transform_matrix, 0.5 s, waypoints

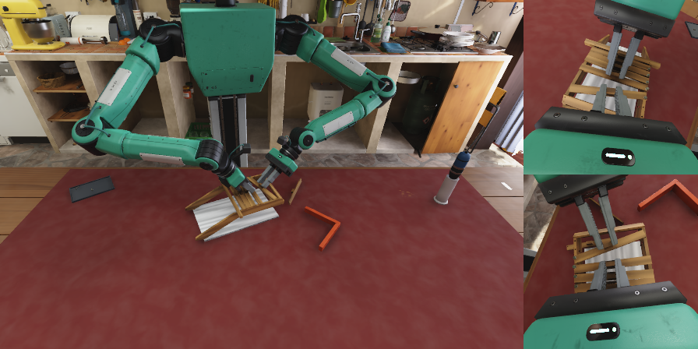R 475 -15 100, -13 58 -80, 98 21 0, 17. L 462 36 100, 29 -75 -59, -93 -36 0, 17. Base. Camera 1194 -165 700, -77 21 -60, 25 97 1
right matrix: -0.172 0.977 -0.128 0.475 0.783 0.215 0.584 -0.015 0.598 0.000 -0.802 0.100; gripper: 0.017
left matrix: 0.212 -0.932 0.292 0.462 -0.552 -0.361 -0.751 0.036 0.806 -0.002 -0.592 0.100; gripper: 0.017
base: 0.000 0.000 0.000

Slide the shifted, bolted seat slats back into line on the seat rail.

right matrix: -0.151 0.983 -0.106 0.477 0.793 0.185 0.581 -0.019 0.590 0.004 -0.807 0.098; gripper: 0.009
left matrix: 0.218 -0.935 0.281 0.461 -0.572 -0.356 -0.739 0.037 0.791 0.001 -0.612 0.090; gripper: 0.000
